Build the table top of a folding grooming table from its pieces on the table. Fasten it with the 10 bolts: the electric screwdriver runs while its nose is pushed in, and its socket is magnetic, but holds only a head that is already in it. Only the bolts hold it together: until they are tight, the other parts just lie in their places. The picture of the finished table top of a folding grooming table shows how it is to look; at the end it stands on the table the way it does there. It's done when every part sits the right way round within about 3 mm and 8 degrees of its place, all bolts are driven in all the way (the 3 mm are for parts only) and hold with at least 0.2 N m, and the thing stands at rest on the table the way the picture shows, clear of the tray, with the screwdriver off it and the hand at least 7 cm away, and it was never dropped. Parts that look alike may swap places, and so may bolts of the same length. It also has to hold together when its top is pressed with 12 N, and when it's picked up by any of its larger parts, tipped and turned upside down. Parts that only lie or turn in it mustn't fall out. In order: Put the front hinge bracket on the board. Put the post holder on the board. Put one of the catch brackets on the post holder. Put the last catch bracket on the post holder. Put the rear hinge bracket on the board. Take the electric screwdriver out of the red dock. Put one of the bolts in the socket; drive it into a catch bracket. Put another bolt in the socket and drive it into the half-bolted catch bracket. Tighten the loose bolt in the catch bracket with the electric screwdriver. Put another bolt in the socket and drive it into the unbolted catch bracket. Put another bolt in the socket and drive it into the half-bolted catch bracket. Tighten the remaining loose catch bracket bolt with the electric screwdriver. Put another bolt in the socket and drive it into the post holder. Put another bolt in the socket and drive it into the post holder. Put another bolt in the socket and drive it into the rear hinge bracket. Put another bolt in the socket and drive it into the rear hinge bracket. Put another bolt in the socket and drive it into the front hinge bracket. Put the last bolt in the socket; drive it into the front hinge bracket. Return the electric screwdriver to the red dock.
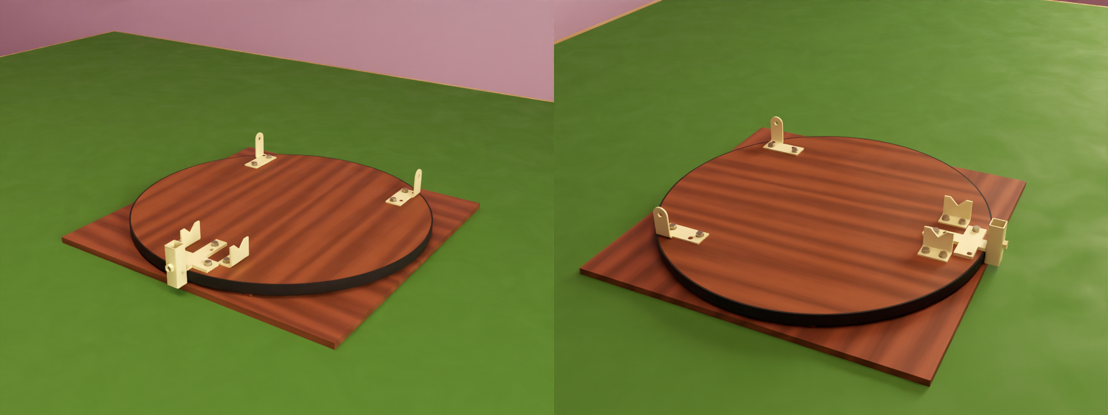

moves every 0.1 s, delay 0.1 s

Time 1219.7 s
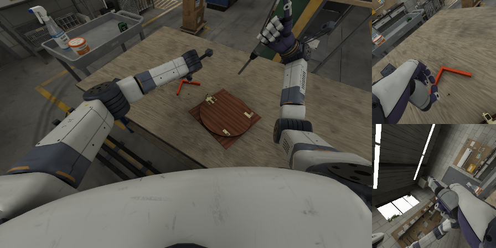C560 R570545362431462438448467579000t568594580i522537567m506532559r489529557l473536568e596601298 L505621390517598513554501416000t517463607i519444608m506457574r490460566l478461560e443574312

L495543495
L496540497
L498532498e504512495
L499526498
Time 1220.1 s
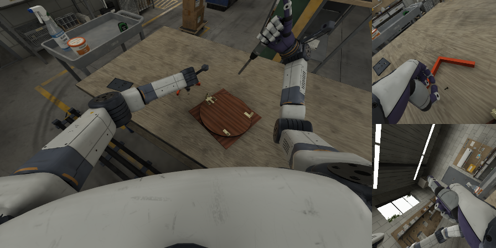C560 R570545362431462438448467579000t568594580i522537567m506532559r489529557l473536568e596601298 L503637389518598513554501416000t517463607i519444608m506457574r490460566l478461560e442581309

L500516500
L500507500
hold
hold
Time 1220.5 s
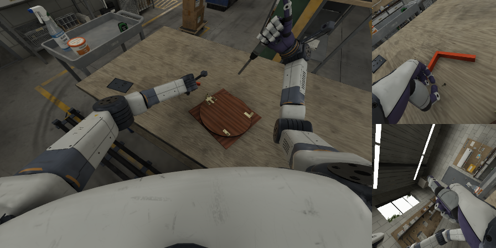C560 R570545362431462438448467579000t568594580i522537567m506532559r489529557l473536568e596601298 L503645388518598513554501416000t517463607i519444608m506457574r490460566l478461560e444584308

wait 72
L502502501
L506507505
L509512507
L507514506e517500499
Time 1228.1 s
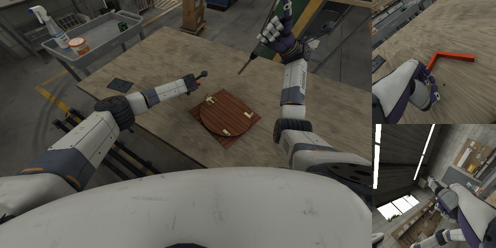C560 R570545362431462438448467579000t568594580i522537567m506532559r489529557l473536568e597601298 L503645389518598513554501416000t517463607i519444608m506457574r490460566l478461560e446584308

L503513503
hold
hold
hold
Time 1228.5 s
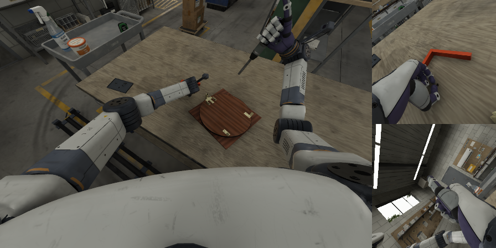C560 R570546362431462438448467579000t568594580i522537567m506532559r489529557l473536568e596601298 L505651391518598513555501416000t517463607i519444608m506457574r490460566l478461560e451585308

L500500500
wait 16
L500501499
L500504499
L500506499
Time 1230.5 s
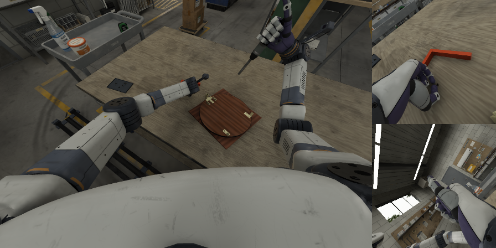C560 R570546362431462438448467579000t568594580i522537567m506532559r489529557l473536568e596601298 L506651391518598513555501416000t517463607i519444608m506457574r490460566l478461560e451585308

L501506500
L500500500
hold
hold
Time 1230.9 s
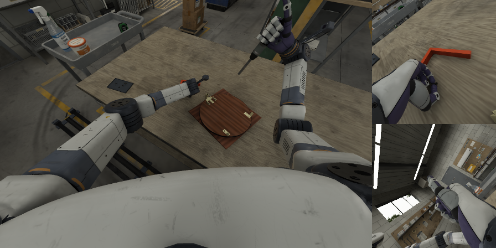C560 R570545362431462438448467579000t568594580i522537567m506532559r489529557l473536568e596601298 L506652391518598513554501416000t517462606i519444608m506457574r490460566l478461560e452586308

Lt501500500
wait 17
L500501500i500501500
Lt500496500i501505500
L500501499
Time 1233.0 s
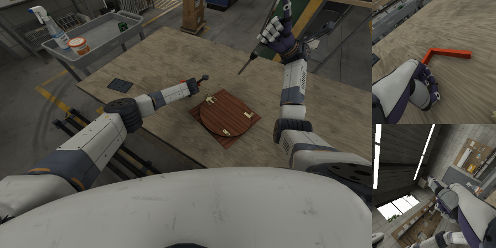C560 R570546362431462438448467579000t568594580i522537567m506532559r489529557l473536568e596601298 L506652391518598513555501416000t518462606i519444608m506457574r490460566l478461560e452586307

Li500504500
Lt500501500i500501500
Lt500499499i500503498m500500498r500500498l501500498
Lt500498498m500500497r500500497
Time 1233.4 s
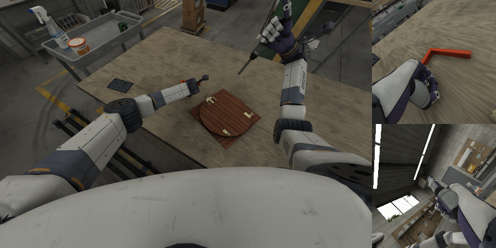C560 R570545362431462438448467579000t568594580i522537567m506532559r489529557l473536568e596601298 L506652391518598513554501416000t518460606i519447608m506457574r490460566l478461560e451586307

Lt500497498i500503498m500500497r500500497l501500497
Lt500497499m500500497r500500497
L500499500m500500497r500500497l500500498
L500496500m500500497l500500498
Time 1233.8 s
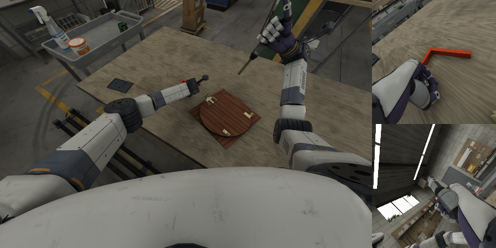C560 R570546362431462438448467579000t568594580i522537567m506532559r489529557l473536568e596601298 L506652391518598513554501416000t518460606i519447608m506456571r490460562l479461557e451586307

L500493500m500500497r500499498l500499498
L500490500
L500492499m500499498r500499499l500499499
Lr500499499l500499499
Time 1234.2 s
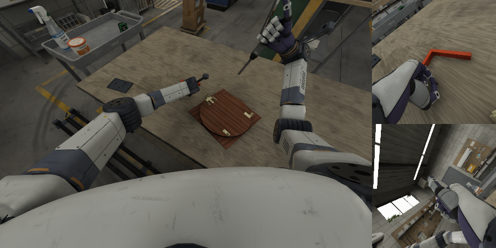C560 R570546362431462438448467579000t568594580i522537567m506532559r489529557l473536568e596601298 L506650391518598513555501416000t518460606i519447608m507456567r490459560l479460554e451585308

hold
hold
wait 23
R497499499 L500497500
R486499498 L500486500
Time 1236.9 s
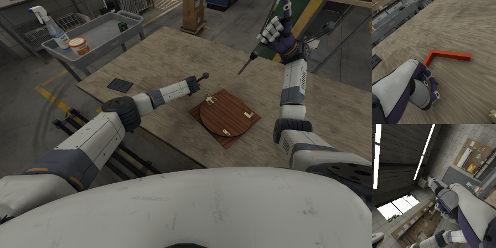C560 R570545362431462438448467579000t568594580i522537567m506532559r489529557l473536568e596601298 L506649390518598513554501416000t518460606i519447608m507455566r490459559l478459553e450585308

R471499496 L499473499500500499500
R457499494 L497462496500502496500
R450498492 L493459491500505491500e461488504
R447498491 L486468485500509482500
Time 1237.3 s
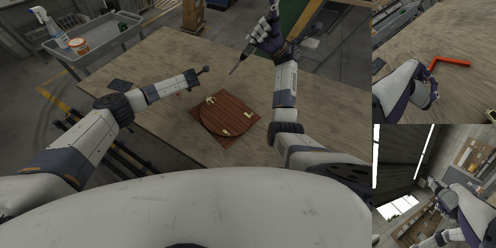C560 R559545361431462438448467579000t568594580i522537567m506532559r489529556l473536568e592605297 L505640390520597513554500416000t518460606i519447608m507455566r490459559l478459553e445582309

R446498491 L480481480499513474500
R444500492 L476491477499515470500
R443501493e478510499 L476492477500516469500
R443500494 L477494476500516469500
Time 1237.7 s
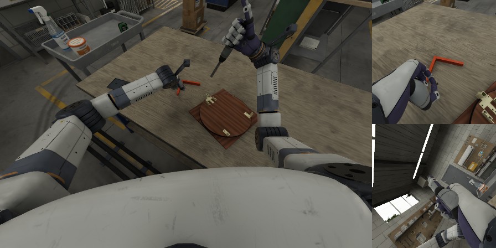C560 R534545357431462438448467579000t568594580i522537567m506532559r489529556l473536568e583611295 L499629381555583505534483407000t518460606i519447608m507455566r490459559l478459553e419584304

R446499494 L478495475500516469500
R449500493 L478496476499516469500e465517464
R454501493 L479496480500514471500e482529464
R458502494 L480497481500513472500
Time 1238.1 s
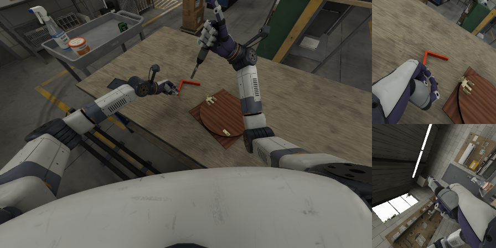C560 R513546355431462438448467578000t568594580i522537567m506532559r489529556l473536568e573614296 L491626371583554488503474403000t518460606i519447608m507455566r490459559l478459553e400590290

R463501495e488501502 L482497481500513473500
R470499495501500499500e497497504 L484496483500512475500
R477498496 L488496485501510478500i501503498
R486498498 L491497487500509482500
